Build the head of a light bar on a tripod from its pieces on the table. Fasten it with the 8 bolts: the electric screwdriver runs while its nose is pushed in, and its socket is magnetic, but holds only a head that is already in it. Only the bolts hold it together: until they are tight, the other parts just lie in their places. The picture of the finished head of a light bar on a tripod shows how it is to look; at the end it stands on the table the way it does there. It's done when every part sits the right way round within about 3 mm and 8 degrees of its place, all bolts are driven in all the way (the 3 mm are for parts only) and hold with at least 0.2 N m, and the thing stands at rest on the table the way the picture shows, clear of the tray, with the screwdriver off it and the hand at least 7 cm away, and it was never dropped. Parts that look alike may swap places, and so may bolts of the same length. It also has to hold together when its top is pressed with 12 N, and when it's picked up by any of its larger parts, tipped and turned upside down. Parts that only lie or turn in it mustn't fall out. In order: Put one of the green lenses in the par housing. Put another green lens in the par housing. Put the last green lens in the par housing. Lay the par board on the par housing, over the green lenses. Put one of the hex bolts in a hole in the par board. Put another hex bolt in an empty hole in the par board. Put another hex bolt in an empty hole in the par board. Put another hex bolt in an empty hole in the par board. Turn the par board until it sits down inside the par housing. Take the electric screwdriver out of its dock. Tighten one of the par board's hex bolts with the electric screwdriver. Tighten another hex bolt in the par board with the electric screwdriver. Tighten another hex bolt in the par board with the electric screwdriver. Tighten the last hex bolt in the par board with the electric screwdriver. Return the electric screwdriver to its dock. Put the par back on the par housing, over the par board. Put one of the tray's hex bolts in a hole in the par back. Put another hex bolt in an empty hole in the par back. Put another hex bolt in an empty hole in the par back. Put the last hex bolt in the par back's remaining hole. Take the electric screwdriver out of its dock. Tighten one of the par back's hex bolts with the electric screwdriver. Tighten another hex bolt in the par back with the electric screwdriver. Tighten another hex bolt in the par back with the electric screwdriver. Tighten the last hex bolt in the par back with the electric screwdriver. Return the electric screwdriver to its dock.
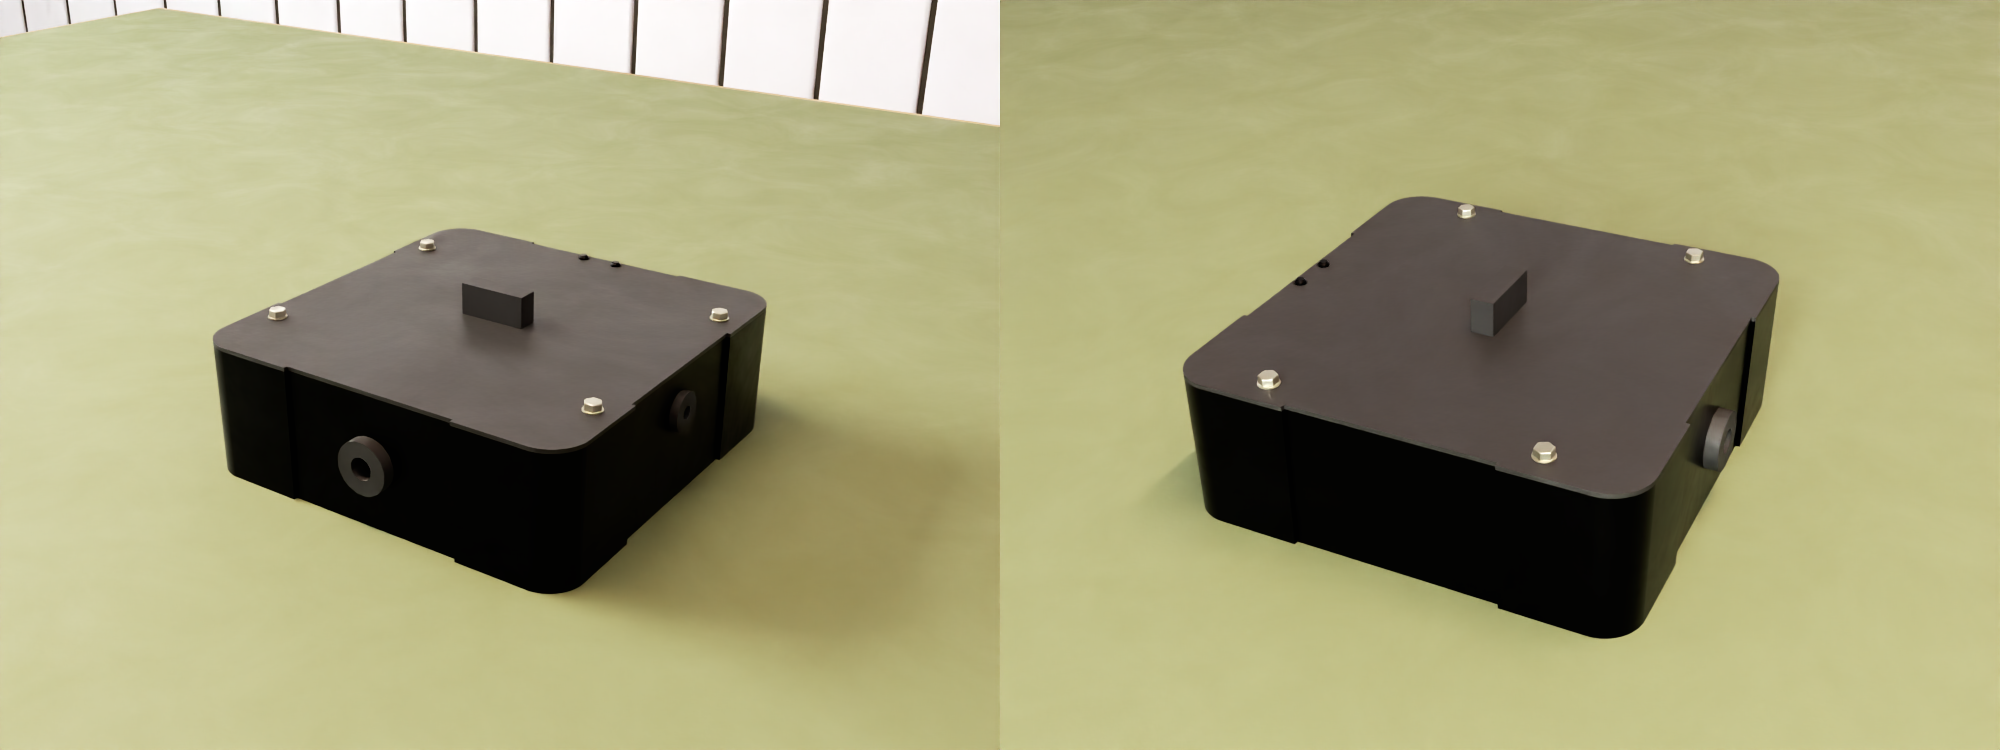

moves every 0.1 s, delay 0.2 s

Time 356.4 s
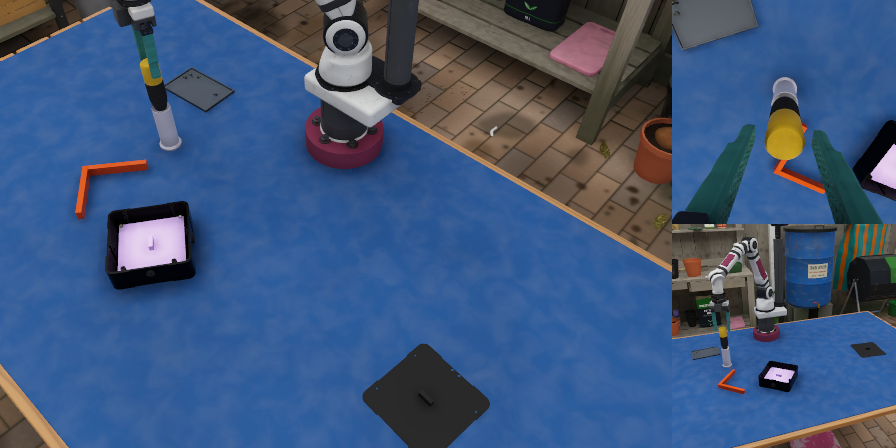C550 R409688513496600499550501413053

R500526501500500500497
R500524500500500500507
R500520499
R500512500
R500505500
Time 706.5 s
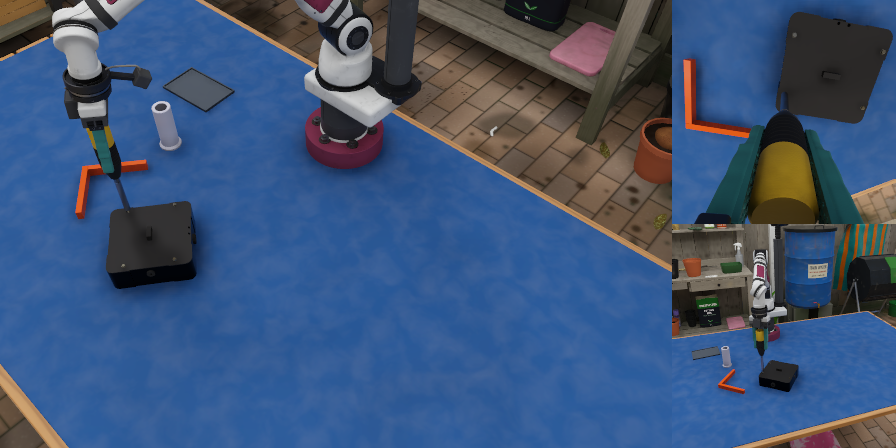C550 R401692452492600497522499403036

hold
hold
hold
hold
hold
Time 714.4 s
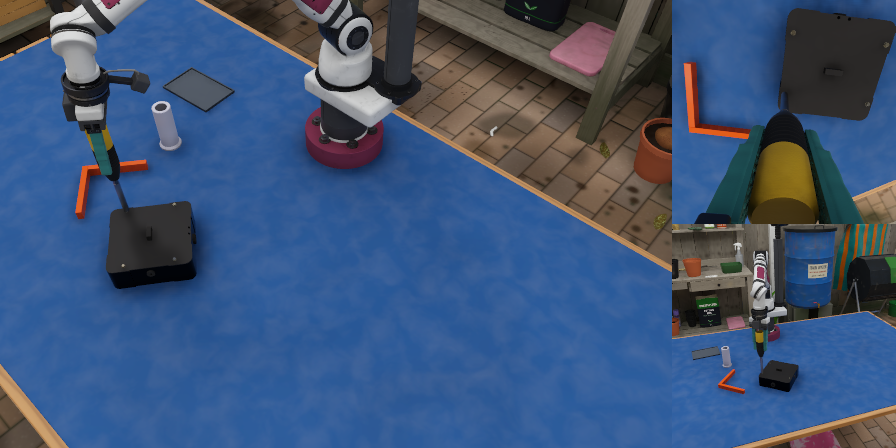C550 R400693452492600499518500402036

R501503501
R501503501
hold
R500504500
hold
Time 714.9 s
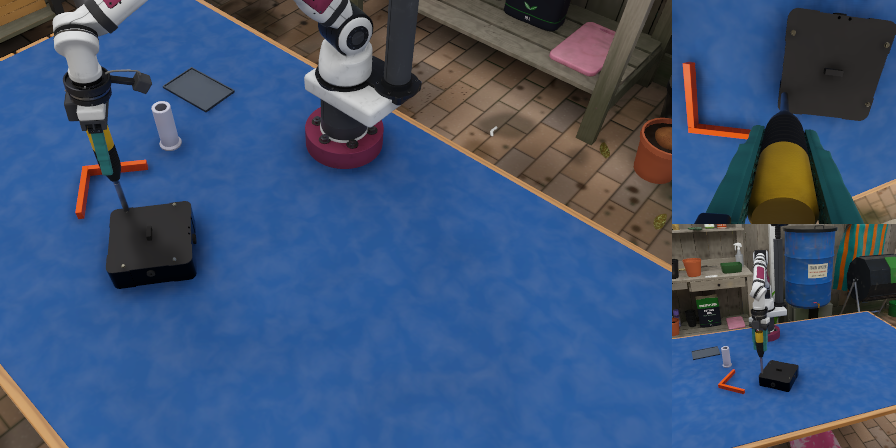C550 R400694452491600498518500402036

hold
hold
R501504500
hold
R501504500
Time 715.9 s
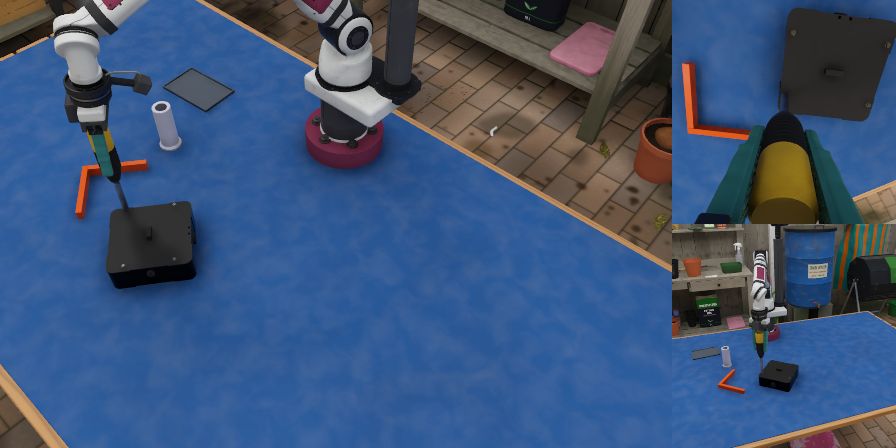C550 R400695452491600498518500402036

hold
R501504500
hold
hold
hold
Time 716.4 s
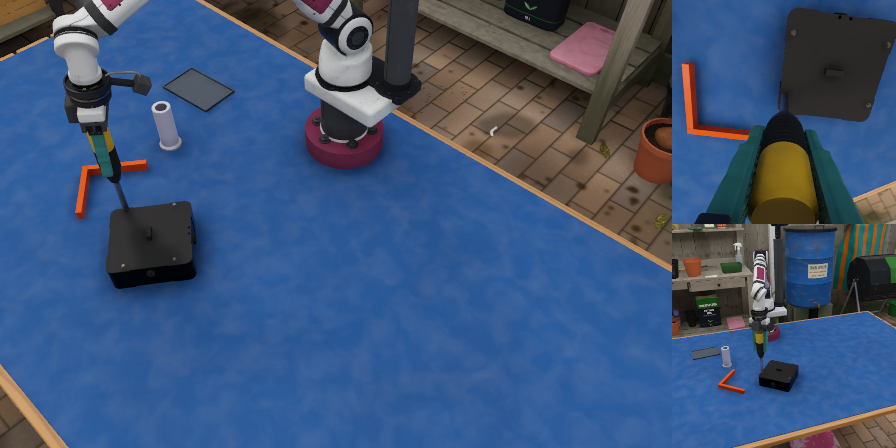C550 R400695452491600498518500402036

R500504500
hold
hold
hold
R501504500
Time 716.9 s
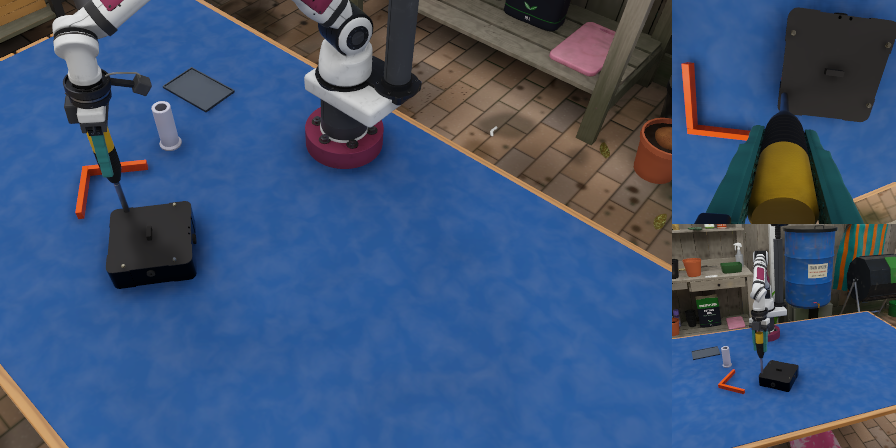C550 R400695452492600498518500402036

hold
hold
hold
hold
hold
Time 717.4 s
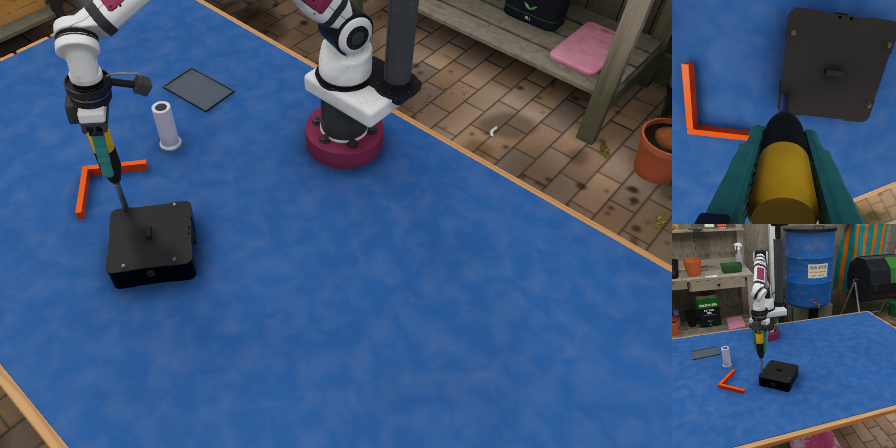C550 R400695452491600498518500402036

hold
R500504501
hold
hold
R501504500
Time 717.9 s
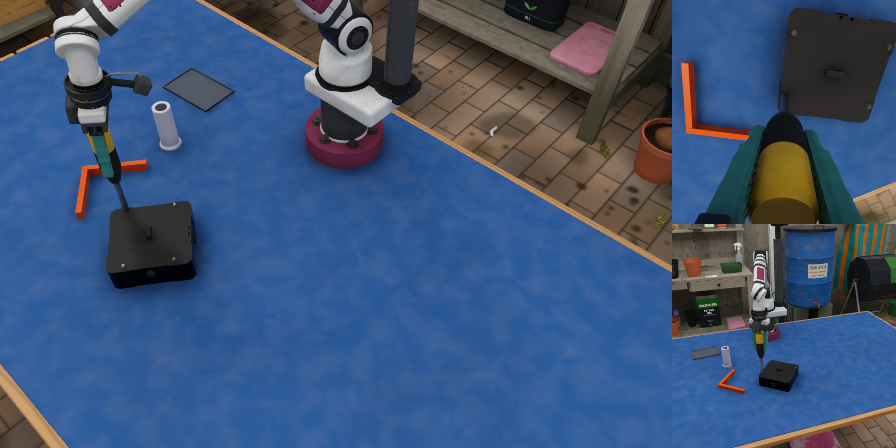C550 R400695452491600498519500402036

hold
hold
hold
hold
hold
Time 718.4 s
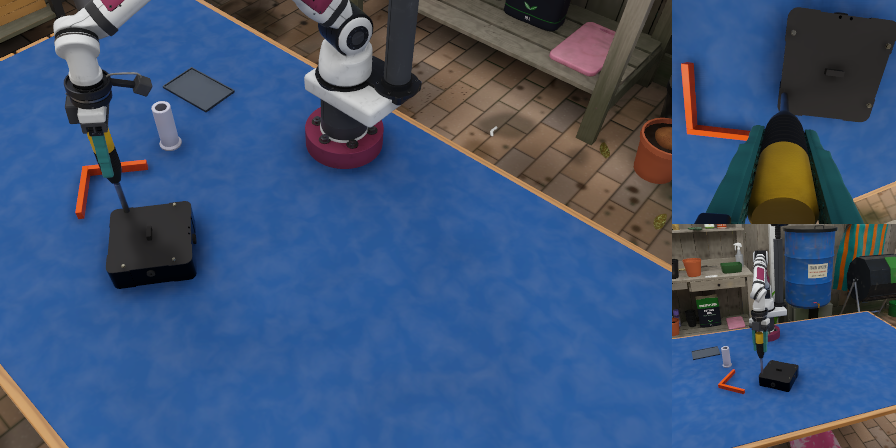C550 R400695452491600498518500402036

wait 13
R501502500
R501500500
R501499500500498499500
R500499500500495499500
R500498500500495499500
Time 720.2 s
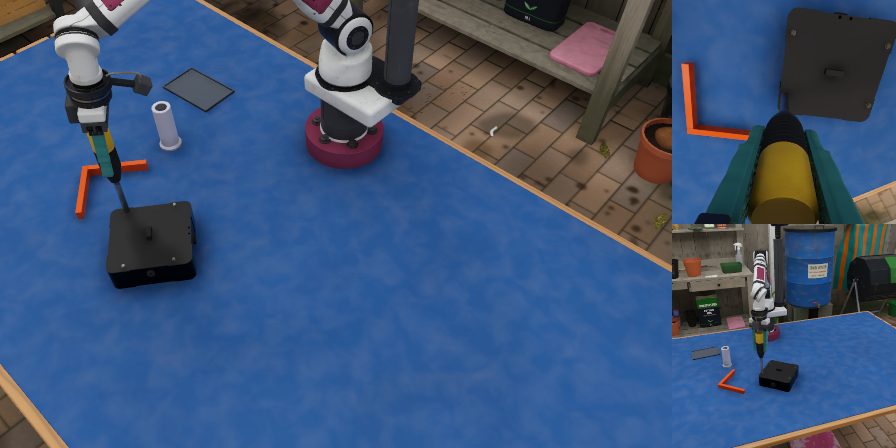C550 R400695452491600498518500402036

R500498500
R501498500
R502497500
R503497500
R502497501
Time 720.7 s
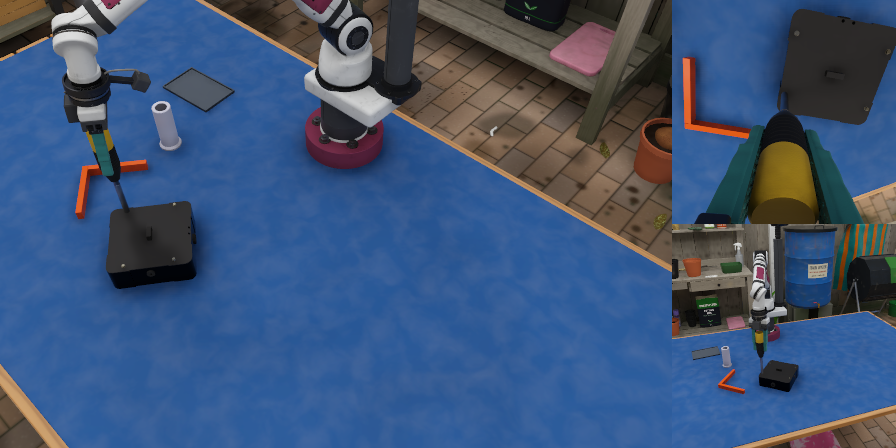C550 R400694452492600498523500403036

R500498502
R499498502
R498498500
R499498498
R500499497
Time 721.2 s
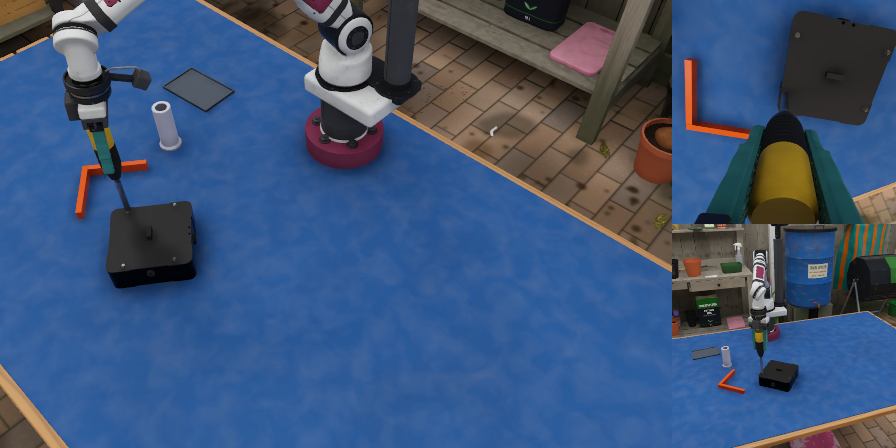C550 R401694453492600498523500403036

R501499498
hold
R500498501
hold
hold
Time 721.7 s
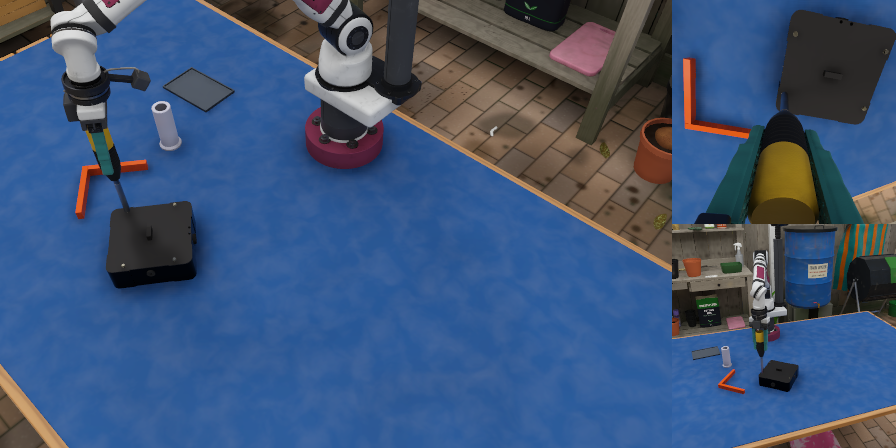C550 R401693452492600498523500403036

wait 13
R499500500
R498500499
R499500499
R502500499
R503499501
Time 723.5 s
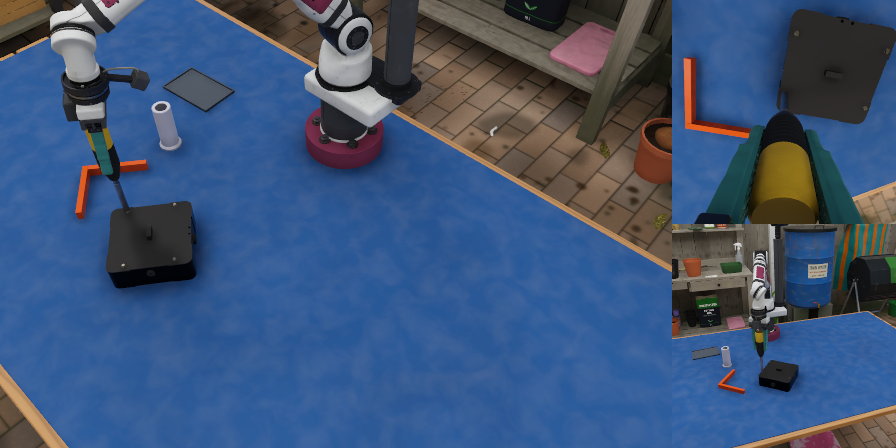C550 R400693452492600498523500403036

R502499502
R499499502
R498499502
R498499500
R499499498
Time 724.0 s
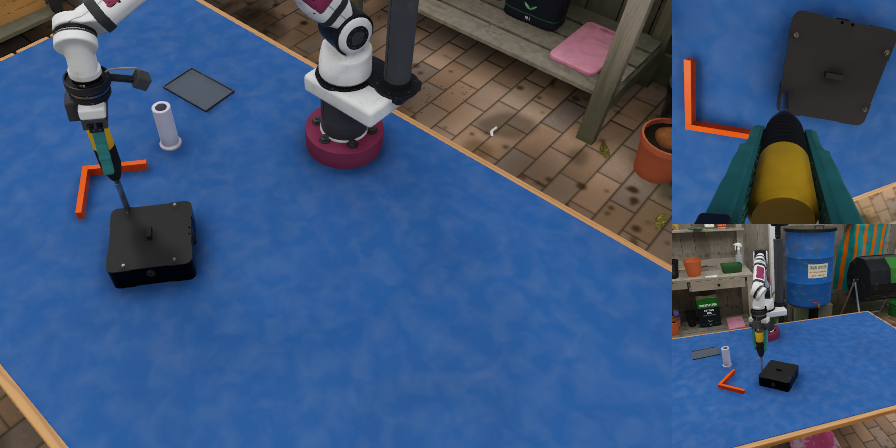C550 R401694452492600498523500403036

hold
R502498499
hold
R500498501
hold
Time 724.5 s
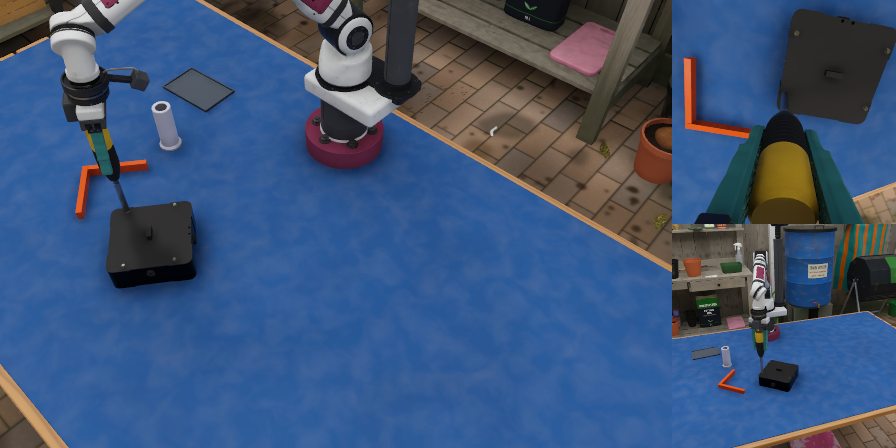C550 R400694452492600498523500403036

hold
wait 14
R499500499
R500500499
R501500499
R502499501
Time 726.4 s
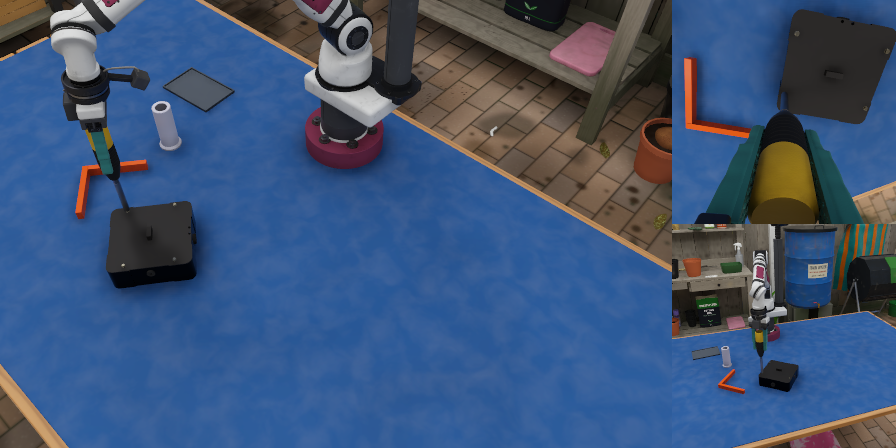C550 R400693452492600498523500403036

R501499502
R500499502
R499499501
R498499499
R498498498
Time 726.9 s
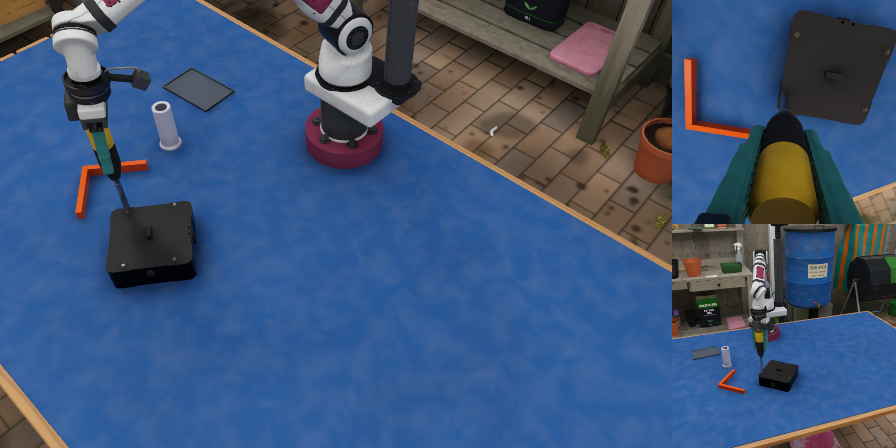C550 R400694452492600498523500403036

R501498498
R503498499
R502499500
R500499501
hold
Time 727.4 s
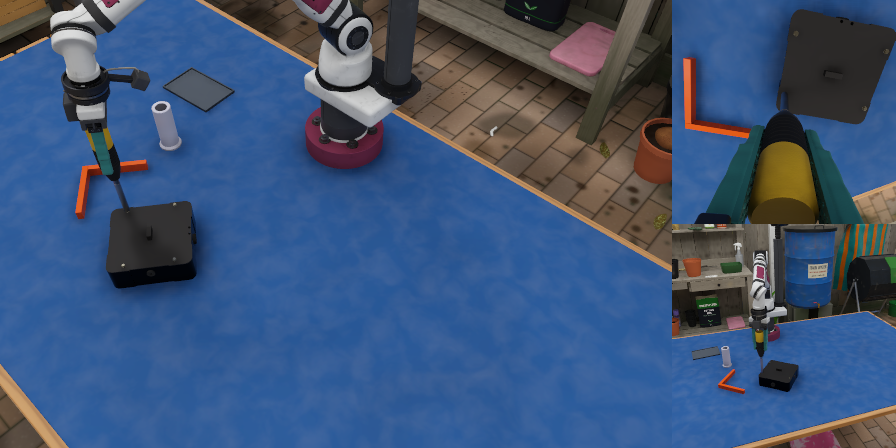C550 R401693452492600498523500403036

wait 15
R499499500
R498500500
R499500499
R501499498
R502499499
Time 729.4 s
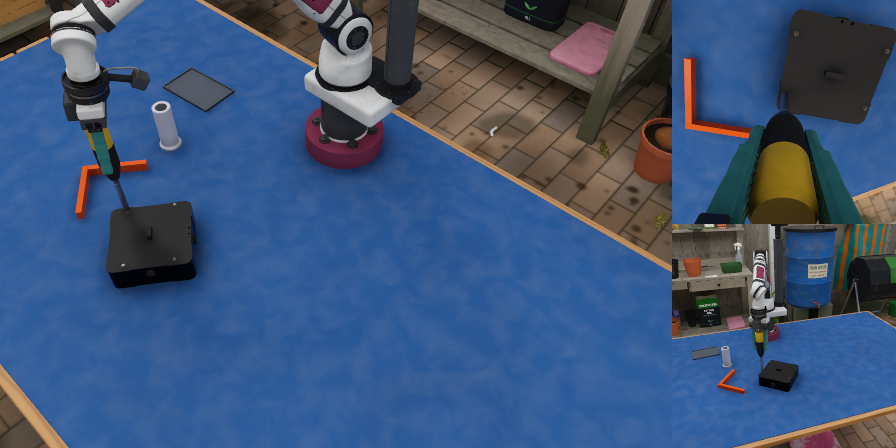C550 R400693452492600498523500403036

R502499502
R500499503
R498499503
R498499500
R499499498
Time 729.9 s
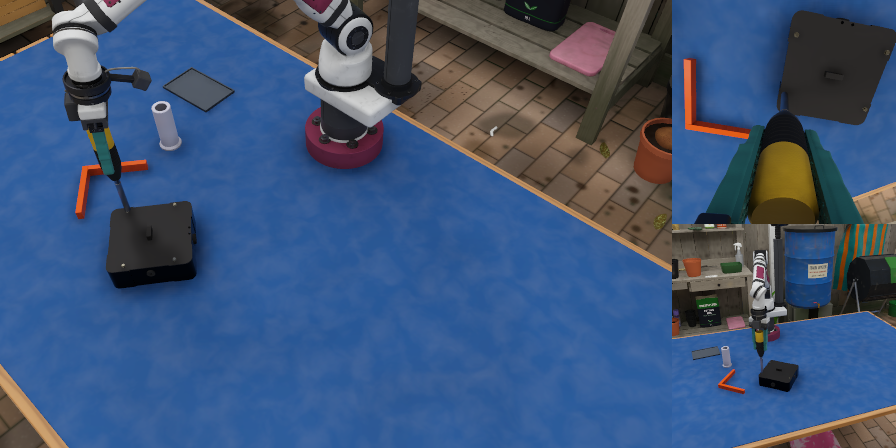C550 R401694452492600498523500403036

R501498498
R502498499
hold
R501498501
R500498501
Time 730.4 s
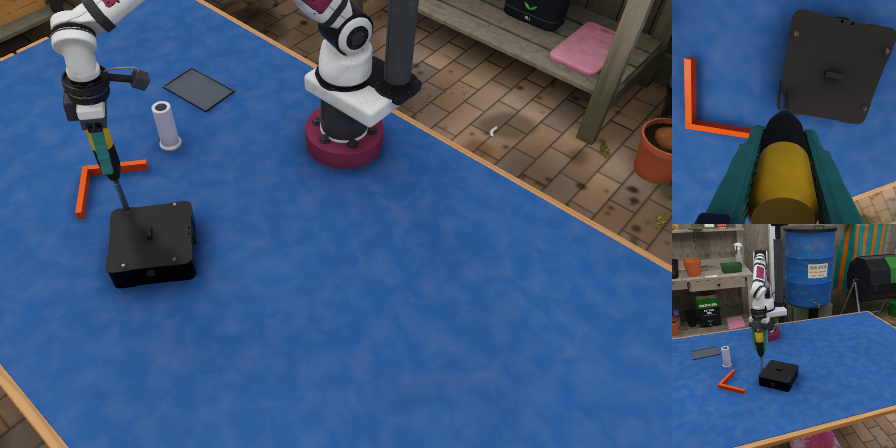C550 R400693452492600498523500403036

hold
hold
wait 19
R500496500
R500490499
R503486496500497500500
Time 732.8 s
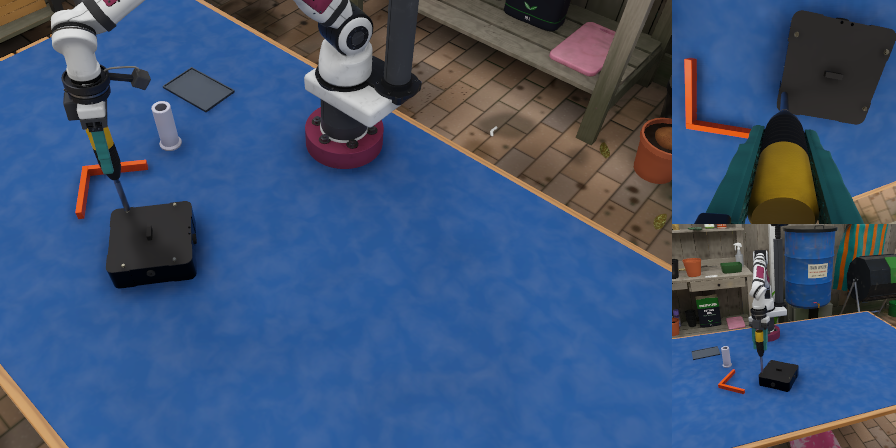C550 R401693452492600498523500403036

R509488488500490500500
R513492482500485500500
R515495479500482500500
R516496479500481500500
R517495480500481499500
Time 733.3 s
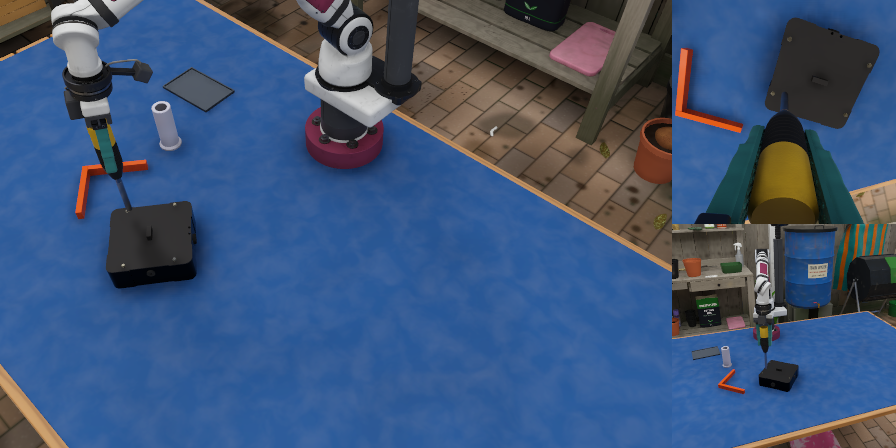C550 R404688447492600497537500407036

R518494481499482499500
R518494481499482500500
R518495480500482500500
R518494480500481500500
R518494480500481499500
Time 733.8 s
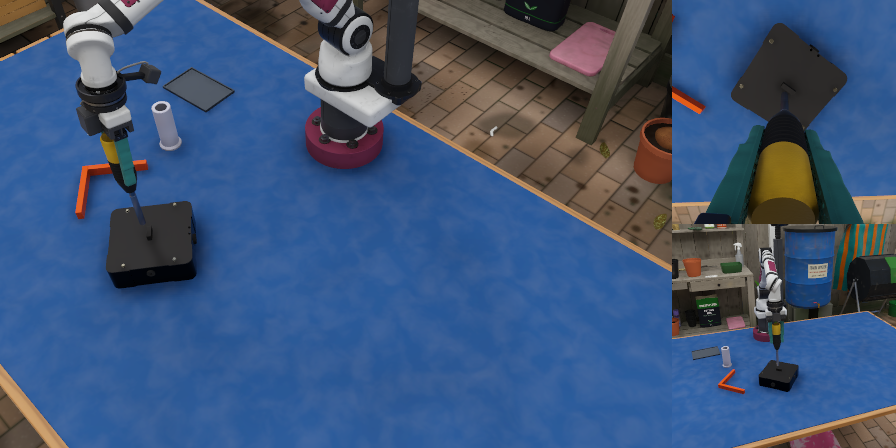C550 R412686438494600494563500422036

R519495481500482500500
R519497482500482500500
R520498482499482500500
R518499484499484499500
R514500488500487499500
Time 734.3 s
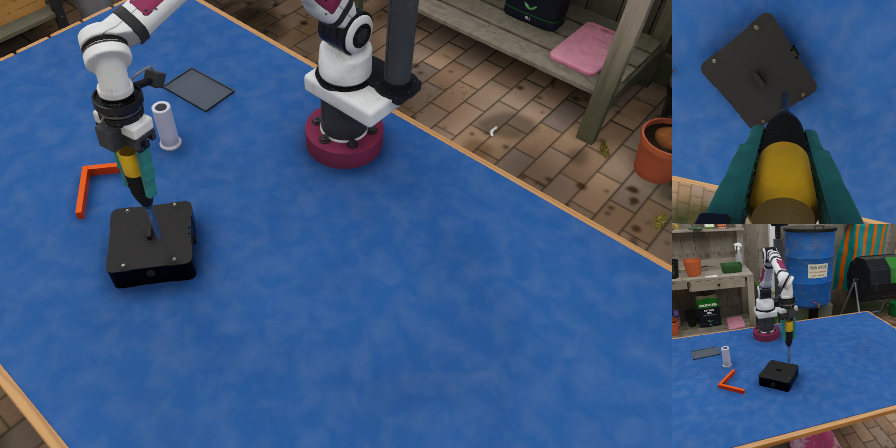C550 R422684427496600493586500449036

R510500492500491500500
hold
hold
R500499500500500499500
hold
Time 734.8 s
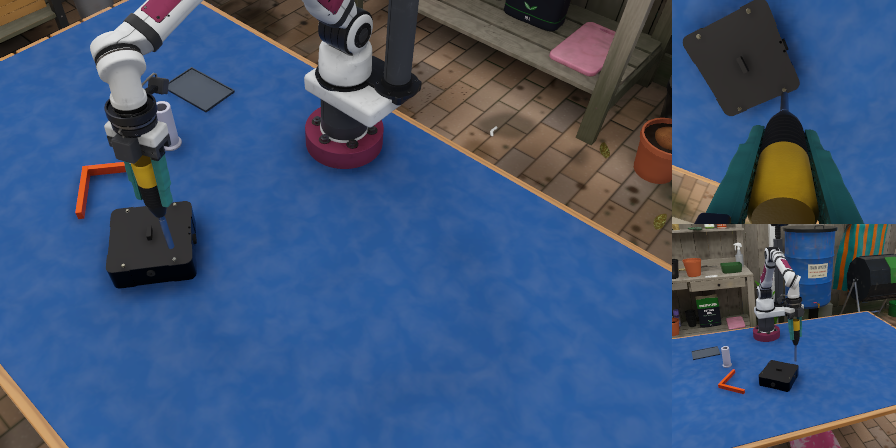C550 R427685423497600492593500464036

hold
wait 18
R500501500
R500507500
R500511499
R501511499
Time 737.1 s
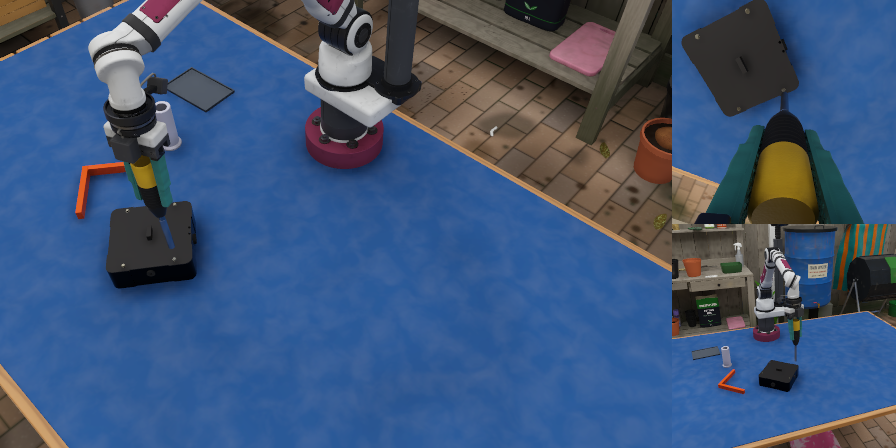C550 R427685423498600492593499464036

R500508500
hold
hold
hold
hold
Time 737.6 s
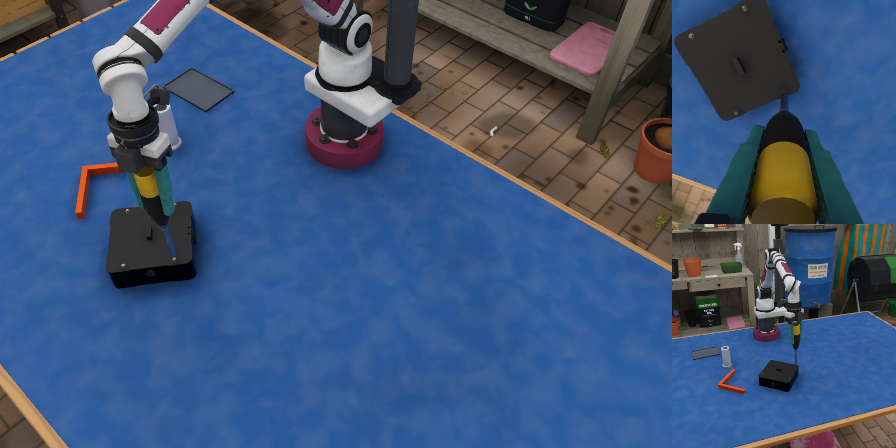C550 R427690422498600492593499464036

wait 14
R500500500
R499503499
R499505499
R499505499
R500504500
R500504500
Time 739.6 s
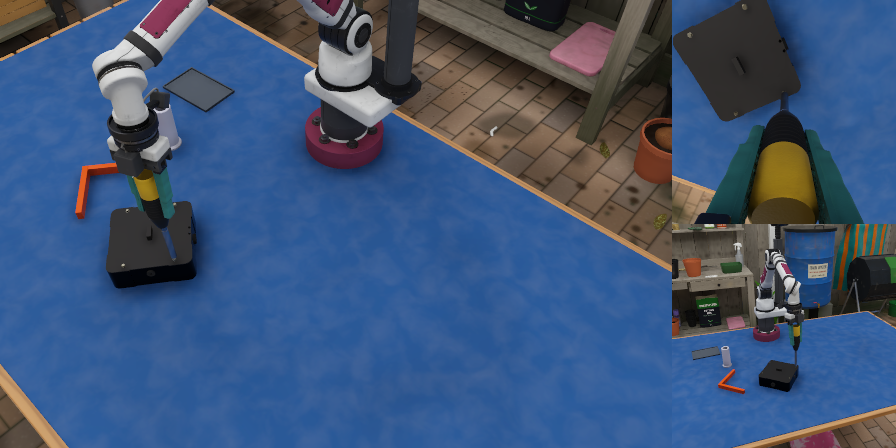C550 R427691422498600492593499464036

R500505500
R500505500
R501506500
hold
R501504500
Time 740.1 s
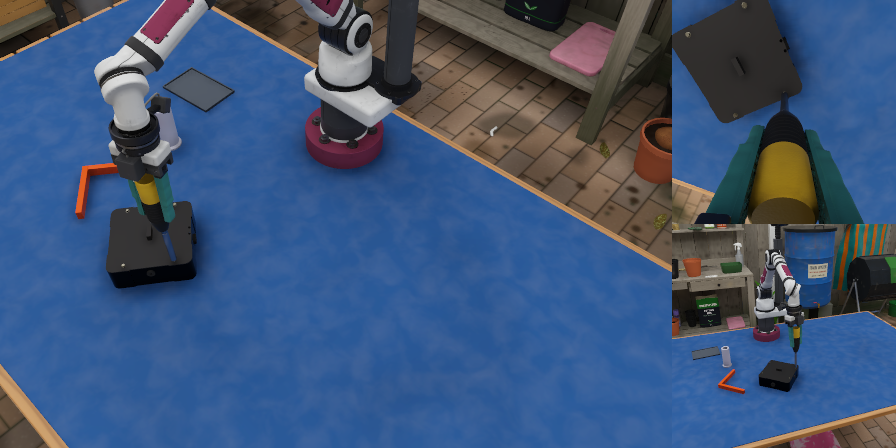C550 R427693422497600492593500464036

hold
R501504500
R501504500499500499500
hold
R500504500
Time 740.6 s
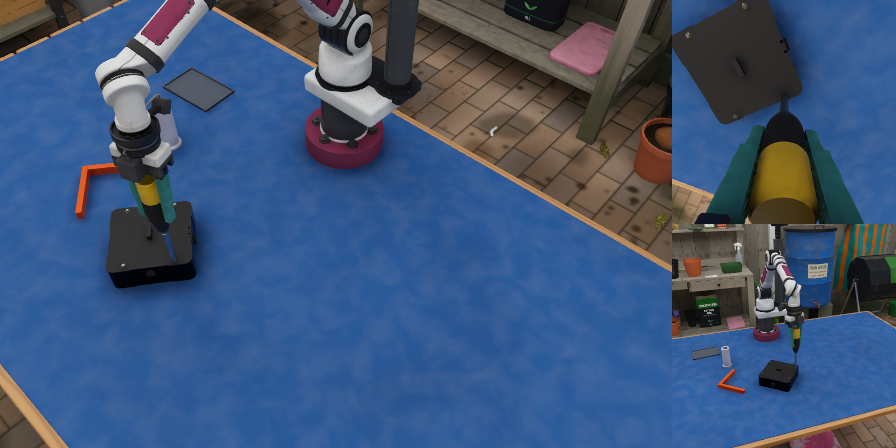C550 R427694422497600493593500465036

hold
hold
R501504499
hold
hold
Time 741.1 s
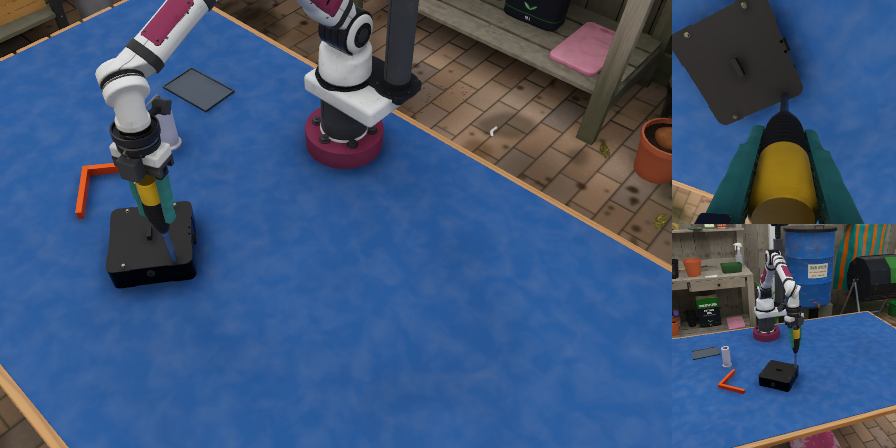C550 R427694422497600492593500465036

R500504500
hold
hold
R501504499
hold
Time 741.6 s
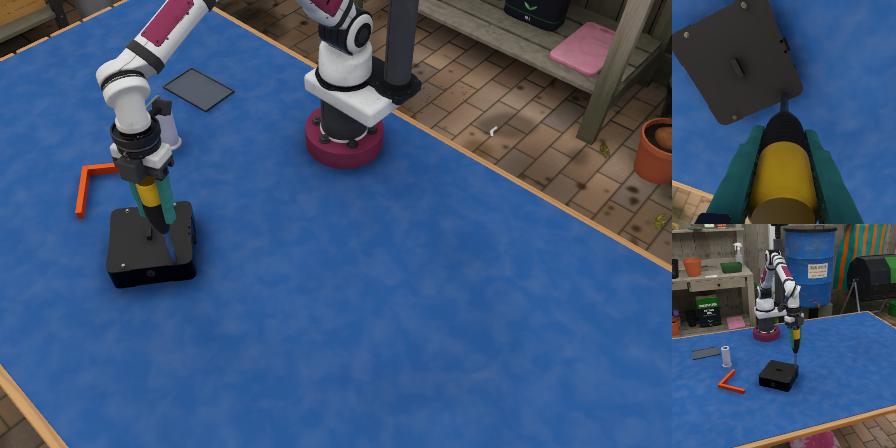C550 R427695422497600492594500465036

hold
R500504500
hold
hold
R501505499
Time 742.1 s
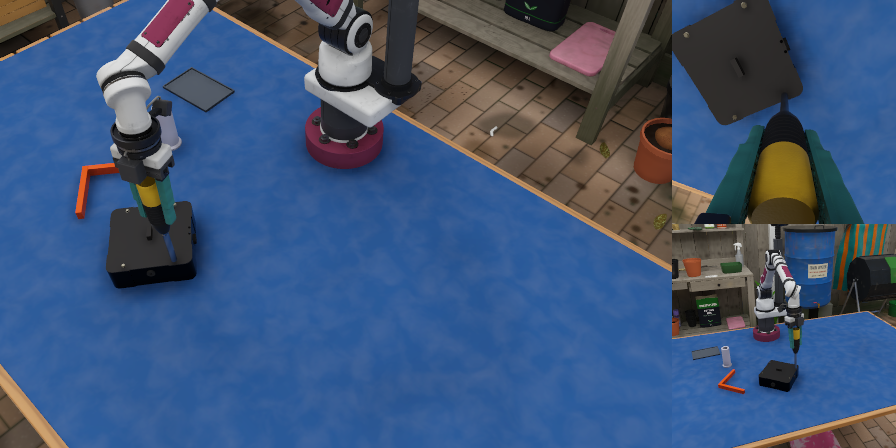C550 R427695422497600493594500465036

hold
hold
R500504500
hold
hold
